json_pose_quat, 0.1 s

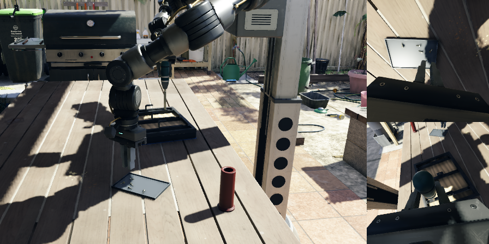R 381 -79 209, -9 77 -64, 99 12 0, 36. L 501 497 61, 0 0 -100, 76 -65 0, 12. Base. Camera 407 1458 543, -7 -94 -34, -100 7 2
{"right": {"position": [0.381, -0.079, 0.209], "rotation": [0.317, -0.601, -0.676, -0.284], "gripper": 0.036}, "left": {"position": [0.501, 0.497, 0.061], "rotation": [0.001, 0.909, 0.418, -0.001], "gripper": 0.012}, "base": [0.000, 0.000, 0.000]}

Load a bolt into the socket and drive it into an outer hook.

{"right": {"position": [0.380, -0.079, 0.205], "rotation": [0.316, -0.604, -0.674, -0.285], "gripper": 0.026}, "left": {"rotation": [0.000, 0.909, 0.418, 0.000]}}
